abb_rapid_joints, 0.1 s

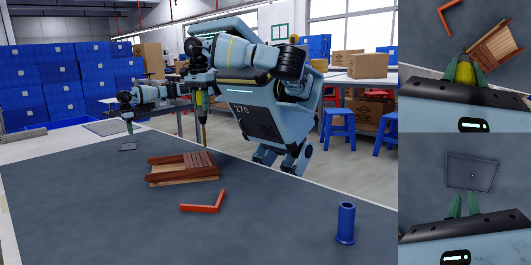R joints 97 72 -63 73 -95 93 8, 499 -580 93, -3 5 -100, -15 -99 -4, 17. L joints 145 32 -90 91 111 -102 67, 512 154 321, 0 0 -100, 9 -100 0, 33. Torso joints 362. Base. Camera 1129 1002 513, -56 -79 -27, -80 59 -8
T_ROB_R: MoveAbsJ [96.9,71.6,-63.4,73.2,-95.3,93.5,8.4], vmax, fine, tool0;
T_ROB_R: g_MoveTo 16.5;
T_ROB_L: MoveAbsJ [144.6,31.9,-90.5,91.0,111.2,-101.7,66.5], vmax, fine, tool0;
T_ROB_L: g_MoveTo 33.3;
Set_torso [362.1];
Set_base [0.0,0.0,0.0];

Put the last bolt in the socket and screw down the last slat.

T_ROB_R: MoveAbsJ [95.5,71.3,-63.7,70.1,-98.1,89.9,11.2], vmax, fine, tool0;
T_ROB_L: MoveAbsJ [144.6,31.9,-90.4,90.9,111.3,-101.8,66.5], vmax, fine, tool0;
T_ROB_L: g_MoveTo 1.4;
